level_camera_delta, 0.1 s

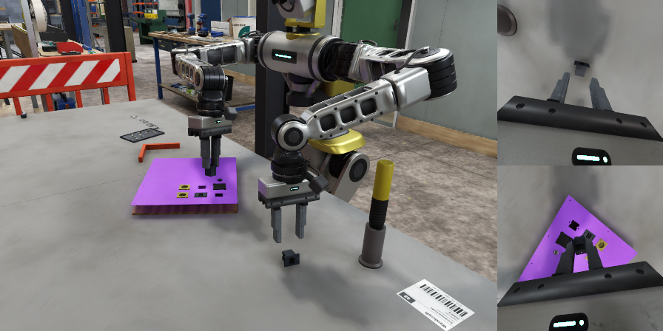R -96 370 891, -2 99 -16, -61 -14 -78, 22. L 82 423 647, 3 100 -8, -95 0 -33, 38. Base. Camera 485, 0 39 92, 100 0 0

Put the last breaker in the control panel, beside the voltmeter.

R511509493503459513491 L500500500500500500500 B500500500
